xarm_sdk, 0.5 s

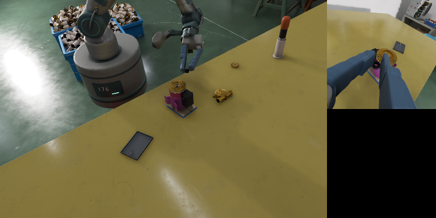R 293 393 150, 89 -21 -40, -24 -97 -2, 15. Base. Camera 1142 394 781, -70 -10 -71, -1 99 -13
arm.set_servo_cartesian([293.4, 393.5, 150.4, -176.5, -66.4, -17.0])
arm.set_gripper_position(146)
base.move(0.0, 0.0, 0.0)

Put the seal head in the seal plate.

arm.set_servo_cartesian([348.5, 350.3, 180.5, -176.3, -66.6, -20.8])
arm.set_gripper_position(110)
base.move(0.1, -0.1, 0.0)
